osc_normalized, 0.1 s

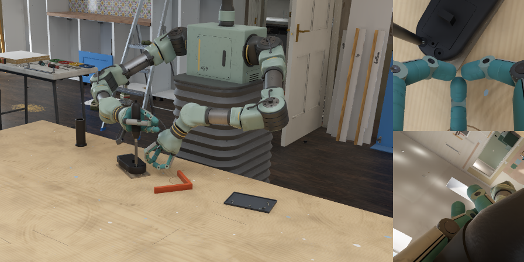R 531 54 207, 16 99 0, -99 16 0, 26, tips 0 27 135, 13 13 156, -15 8 156. L 472 5 42, 25 -54 -80, -81 -57 13, 7, tips 0 12 133, 10 -6 133, -10 -6 133. Base. Camera 1760 1157 689, -77 -57 -29, -60 80 3

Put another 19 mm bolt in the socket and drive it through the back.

[0.000, 0.000, -0.010, 0.000, 0.000, 0.000, 0.62, 0.000, 0.000, 0.000, 0.000, 0.000, 0.000, 0.000, 0.000, 0.000, 0.000, 0.000, 0.000, 0.000, 0.000, 0.000, 0.90, 0.000, 0.000, 0.000, 0.000, 0.000, 0.000, 0.000, 0.000, 0.000, 0.000, 0.000, 0.000]
